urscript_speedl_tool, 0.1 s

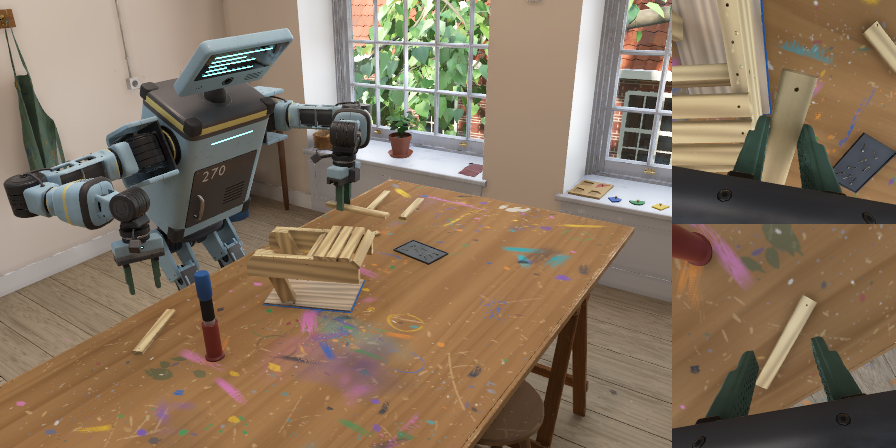R -507 700 1274, 1 100 -9, -86 -4 -50, 51. L -14 646 1606, -6 100 -4, 51 7 86, 27. Base. Camera 868, -2 40 92, 100 6 0

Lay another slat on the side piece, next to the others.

speedl(in_tool([0.007, 0.051, 0.065, 0.01, -0.09, 0.69]), a=5) # right
rq_move(137) # right
speedl(in_tool([0.018, -0.106, -0.015, -0.02, -0.01, 0.70]), a=5) # left
rq_move(255) # left
set_base([0.000, 0.000, 0.00])
